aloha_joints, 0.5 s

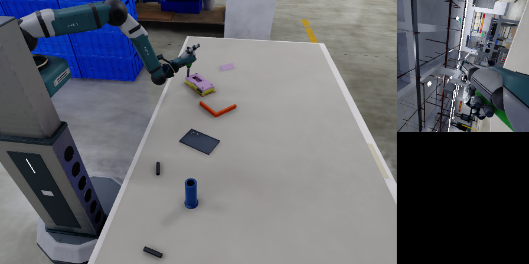R joints 52 79 82 -95 115, 503 -531 1014, 82 -16 55, -15 -99 -6, 0, tips 65 95 80, 21 34 64, 5 31 61. Torso joints 710. Base. Camera -753 -731 1551, 74 10 -66, 13 -99 0
[0.911, 1.387, 1.428, -1.660, 1.999, 0.00, 0.065, 0.095, 0.080, 0.021, 0.034, 0.064, 0.005, 0.031, 0.061, 0.710, 0.000, 0.000, 0.000]

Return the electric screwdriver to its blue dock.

[0.866, 1.279, 1.511, -1.577, 1.813, 0.00, 0.065, 0.095, 0.080, 0.022, 0.037, 0.060, 0.005, 0.036, 0.055, 0.710, 0.000, 0.000, 0.000]
